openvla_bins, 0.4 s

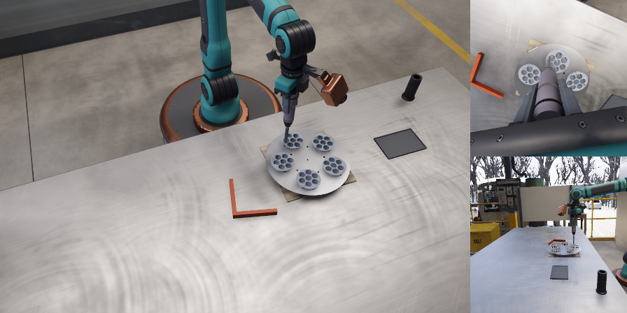R 163 -152 1194, 4 65 76, 60 -62 50, 32. Base. Camera 1046, 0 -63 -78

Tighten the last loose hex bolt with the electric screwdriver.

128 129 129 128 128 128 1 128 128 128
